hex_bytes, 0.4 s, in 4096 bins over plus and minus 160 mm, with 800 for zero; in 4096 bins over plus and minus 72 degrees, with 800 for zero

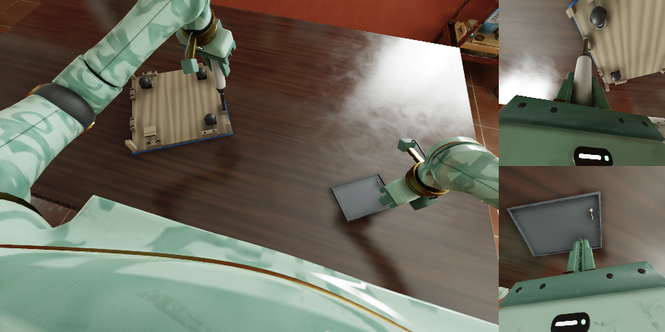R 349 530 162, 0 100 1, 93 0 36, 3. L -78 386 466, 14 95 29, -89 0 45, 30. Base. Camera 1321, 0 90 44, 100 0 0

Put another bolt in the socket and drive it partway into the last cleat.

800800800800800800F34800800800800800800FFF800800800
